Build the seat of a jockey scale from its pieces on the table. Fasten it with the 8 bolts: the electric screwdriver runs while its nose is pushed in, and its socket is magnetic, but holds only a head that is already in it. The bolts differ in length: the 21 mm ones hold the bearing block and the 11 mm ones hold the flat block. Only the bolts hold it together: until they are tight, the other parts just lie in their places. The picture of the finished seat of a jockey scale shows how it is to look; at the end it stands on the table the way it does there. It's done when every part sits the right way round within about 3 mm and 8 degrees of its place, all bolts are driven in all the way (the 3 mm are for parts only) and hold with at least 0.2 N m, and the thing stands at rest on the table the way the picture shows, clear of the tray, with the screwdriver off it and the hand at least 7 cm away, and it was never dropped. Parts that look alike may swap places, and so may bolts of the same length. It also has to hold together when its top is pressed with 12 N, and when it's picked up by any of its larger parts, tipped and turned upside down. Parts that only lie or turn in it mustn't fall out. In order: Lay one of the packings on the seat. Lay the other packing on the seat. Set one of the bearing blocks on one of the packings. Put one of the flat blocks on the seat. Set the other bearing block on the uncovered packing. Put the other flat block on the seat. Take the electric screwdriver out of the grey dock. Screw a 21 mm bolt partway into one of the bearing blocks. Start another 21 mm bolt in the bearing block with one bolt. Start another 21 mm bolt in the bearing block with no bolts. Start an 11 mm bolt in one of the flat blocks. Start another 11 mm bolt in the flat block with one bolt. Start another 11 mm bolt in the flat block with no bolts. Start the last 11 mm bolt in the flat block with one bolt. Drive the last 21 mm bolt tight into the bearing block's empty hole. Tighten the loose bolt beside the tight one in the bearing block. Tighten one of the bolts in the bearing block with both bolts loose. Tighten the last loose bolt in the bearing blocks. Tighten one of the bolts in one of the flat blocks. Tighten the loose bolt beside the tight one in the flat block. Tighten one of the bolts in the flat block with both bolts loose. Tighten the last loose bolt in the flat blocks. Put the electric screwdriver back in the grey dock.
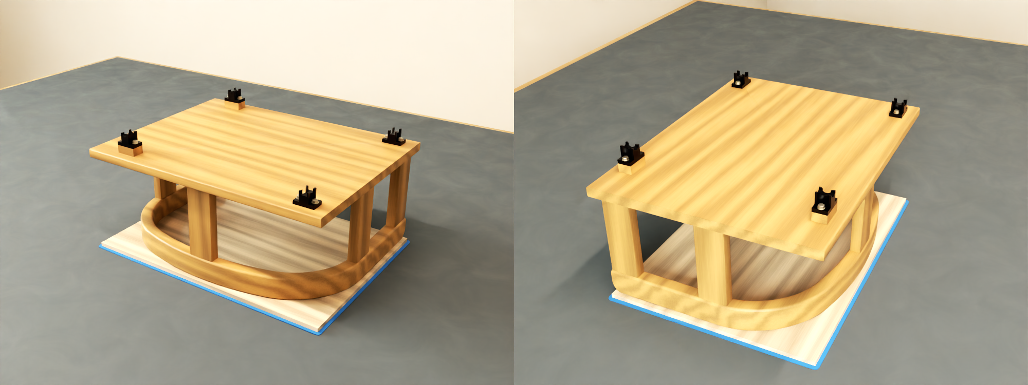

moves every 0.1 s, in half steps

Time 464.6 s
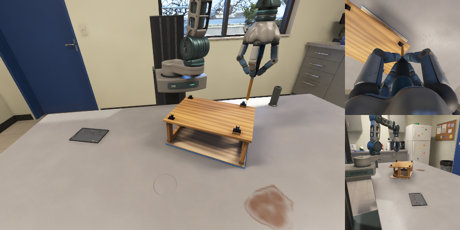C530 R571537395500600499581499441019t500481655i519500655m500519655r481500655e530458454

hold
R501508502
hold
R498508501
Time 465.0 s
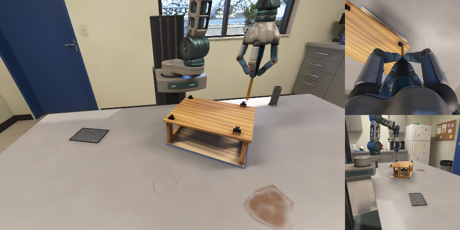C530 R571537396500600499581499441019t500481655i519500655m500519655r481500655e530458454

hold
hold
hold
R499508498
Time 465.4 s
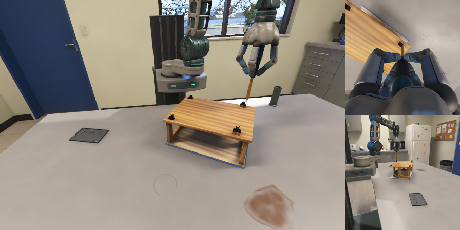C530 R571538396500600499581499441019t500481655i519500655m500519655r481500655e530458454

hold
R500506500t500521487i468500477m500467477r533500477
hold
hold
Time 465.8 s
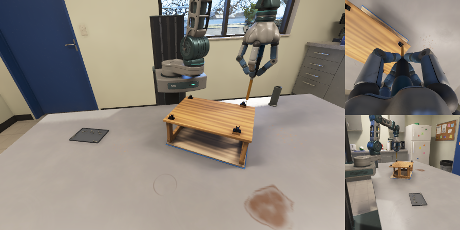C530 R571537396500600499581500441019t500481655i519500655m500519655r481500655e530458454

hold
hold
hold
hold
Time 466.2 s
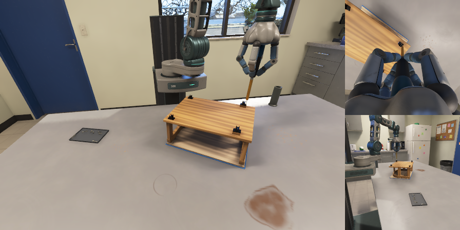C530 R571537396500600499581500441019t500481655i519500655m500519655r481500655e530458454

hold
hold
R501506502
hold
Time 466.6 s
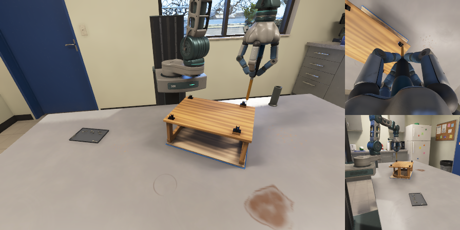C530 R571537396500600499581500441019t500481655i519500655m500519655r481500655e530458454

hold
R498508501
R496506499
R495506497
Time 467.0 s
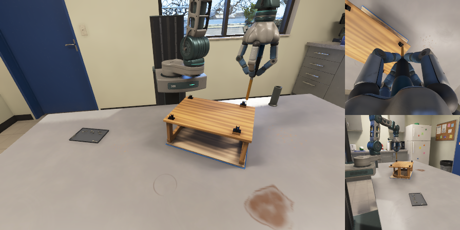C530 R571537396500600499581500441019t500481655i519500655m500519655r481500655e530458454

R499508496
R501504498
hold
R500502500
hold
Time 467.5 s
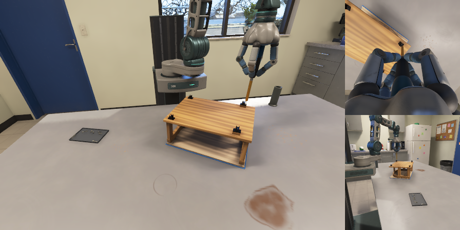C530 R571538395500600500581500441019t500481655i519500655m500519655r481500655e530458453

R501504502
hold
hold
hold
R500502500
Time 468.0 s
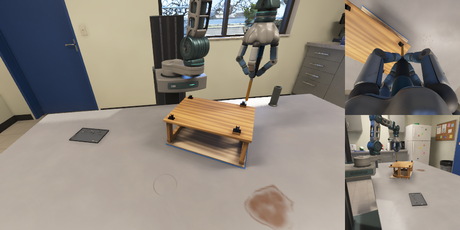C530 R571538396500600499581500441019t500481655i519500655m500519655r481500655e530458453

R500496500
R500494500
hold
R500496500
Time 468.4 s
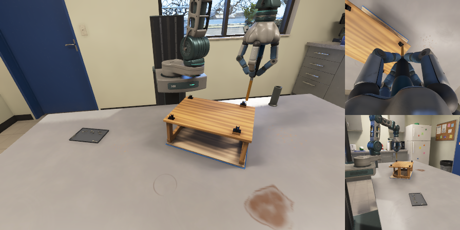C530 R571537395500600499581500441019t500481655i519500655m500519655r481500655e530458454

R502496501
R504498501
hold
hold
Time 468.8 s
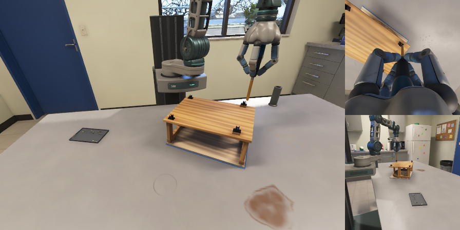C530 R572537396500600500581500441019t500481655i519500655m500519655r481500655e530458453

R498500501
R498502501
R498504501
R500506500
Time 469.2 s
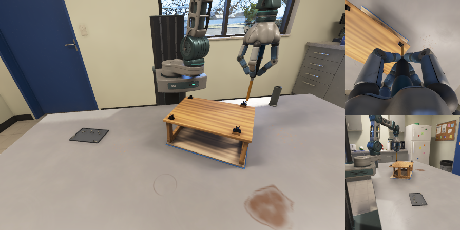C530 R571538396500600499581500441019t500481655i519500655m500519655r481500655e530458453

R500508500
R500510500
hold
hold
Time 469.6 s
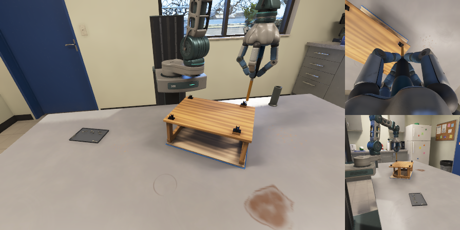C530 R571538396500600499581500441019t500481655i519500655m500519655r481500655e530458453

hold
hold
hold
hold
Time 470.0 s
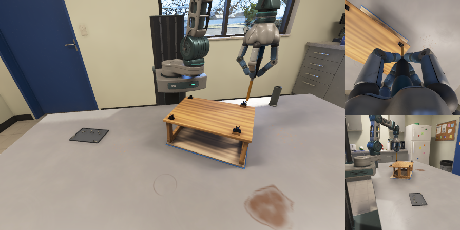C530 R571538396500600499581500441019t500481655i519500655m500519655r481500655e530458453

Rm500467476
hold
hold
R500500500
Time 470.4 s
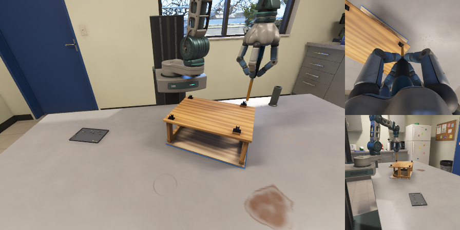C530 R571538396500600499581500441019t500481655i519500655m500519655r481500655e530458453

R500492500
R498492501
hold
hold
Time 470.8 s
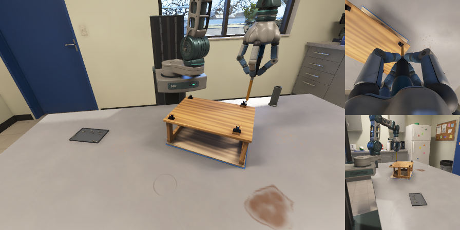C530 R571537396500600499581500441019t500481655i519500655m500519655r481500655e530458454

R500498500
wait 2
R500500500
R500502500
R500504500
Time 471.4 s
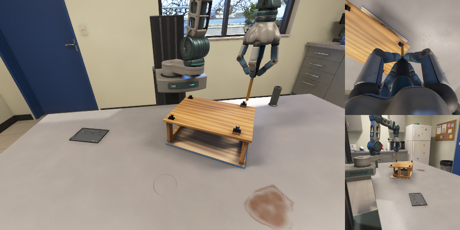C530 R571538396500600499581500441019t500481655i519500655m500519655r481500655e530458453

R500504500
R500506500
R500508500
R500508500
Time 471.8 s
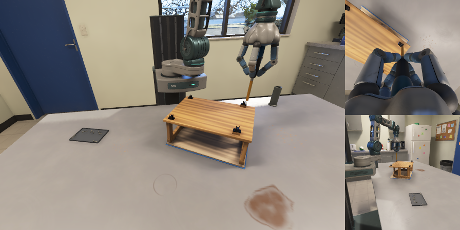C530 R571538396500600499581500441019t500481655i519500655m500519655r481500655e530458453

hold
hold
Rr534500476
hold
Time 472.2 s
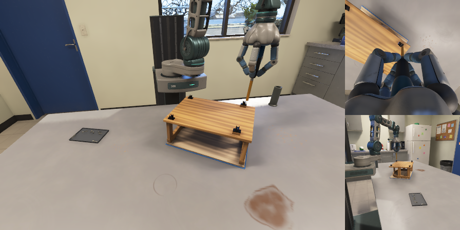C530 R571538396500600499581500441019t500481655i519500655m500519655r481500655e530458453

hold
hold
hold
hold
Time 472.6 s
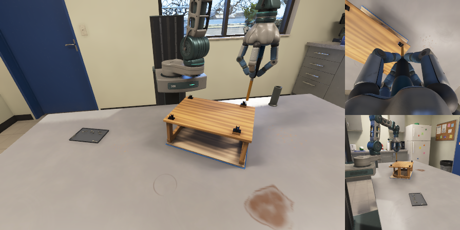C530 R571538396500600499581500441019t500481655i519500655m500519655r481500655e530458453

R500504500
R500496500
R500492500
R500494500
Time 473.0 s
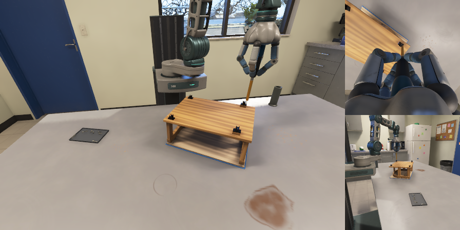C530 R571537396500600500581500441019t500481655i519500655m500519655r481500655e530458453

hold
R499498502
R499498504
hold
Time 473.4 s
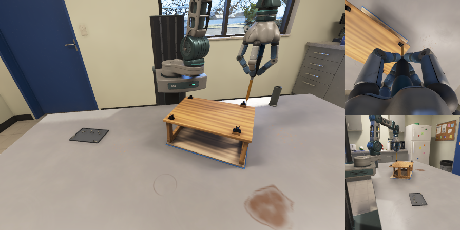C530 R571537396500600499581500441019t500481655i519500655m500519655r481500655e530458454

hold
R500502500
R500504500
R500504500
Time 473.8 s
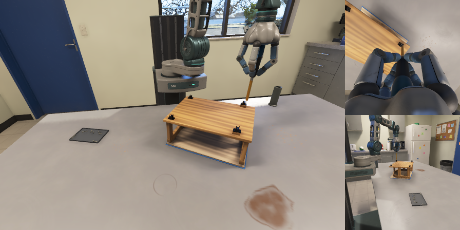C530 R571538396500600499581500441019t500481655i519500655m500519655r481500655e530458454

R500506500
R500508500
R500510500
hold
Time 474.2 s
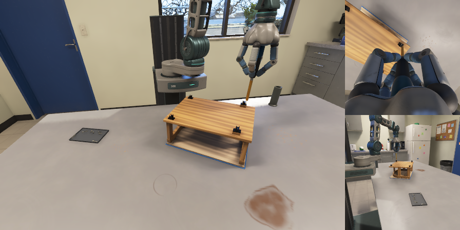C530 R571538396500600499581500441019t500481655i519500655m500519655r481500655e530458454

hold
hold
hold
hold
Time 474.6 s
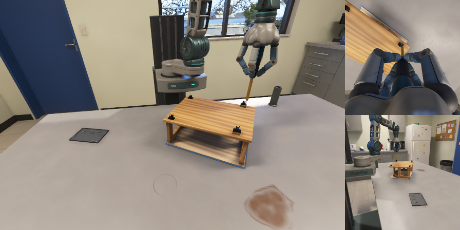C530 R571538396500600499581500441019t500481655i519500655m500519655r481500655e530458454

hold
hold
hold
hold
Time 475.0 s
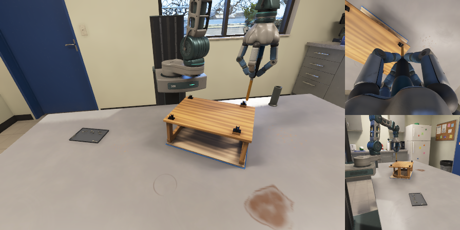C530 R571538396500600499581500441019t500481655i519500655m500519655r481500655e530458454

R500500500
R500492500
R500492500
R499496498
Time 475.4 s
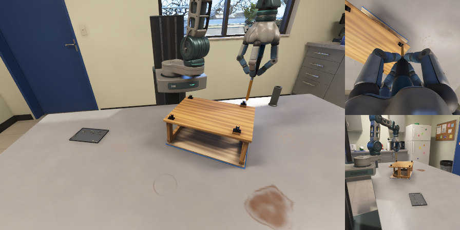C530 R572537396500600499581500441019t500481655i519500655m500519655r481500655e530458454

R497496497
R496498493
R496498493
hold
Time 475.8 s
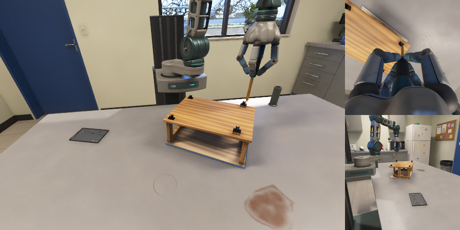C530 R571537395500600500581500441019t500481655i519500655m500519655r481500655e530458453

R500500500
R500502500
R500504500
R498506501
